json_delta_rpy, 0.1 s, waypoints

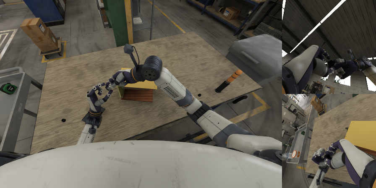R 402 148 334, -46 79 -42, 86 26 -45, 14, tips 16 33 124, 23 61 125, 6 63 125, -10 43 56, -22 42 51. L 396 164 324, 45 -79 42, -25 -56 -79, 20, tips 15 -23 124, 15 -71 125, 6 -43 74, -10 -40 66, -21 -39 59. Base. Head 0 58. Camera 119 0 718, 53 0 -85, 0 -100 0

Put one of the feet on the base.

{"right": {"position": {"x": 11.4, "y": -19.8, "z": 10.3}, "rotation": {"roll": -0.4, "pitch": -0.1, "yaw": -0.1}, "grip": 0.00, "thumb": {"thumb_x": 0.0, "thumb_y": 15.0, "thumb_z": -4.5}, "index": {"index_x": -1.0, "index_y": -4.5, "index_z": -1.0}, "middle": {"middle_x": 0.0, "middle_y": -8.5, "middle_z": -3.0}, "ring": {"ring_x": 0.1, "ring_y": -0.4, "ring_z": 0.0}, "little": {"little_x": 0.7, "little_y": -0.8, "little_z": 0.8}}, "left": {"position": {"x": -11.9, "y": 20.4, "z": -10.3}, "rotation": {"roll": 0.0, "pitch": 0.6, "yaw": -0.5}, "thumb": {"thumb_x": 0.2, "thumb_y": 0.3, "thumb_z": 0.0}, "index": {"index_x": -0.9, "index_y": 0.5, "index_z": 0.4}, "middle": {"middle_x": 0.0, "middle_y": -0.2, "middle_z": 0.3}, "ring": {"ring_x": 0.0, "ring_y": -0.1, "ring_z": -0.2}, "little": {"little_x": 0.5, "little_y": -0.3, "little_z": -0.9}}, "base": {"forward": 0.1, "left": 0.0, "turn_left": 0.0}}
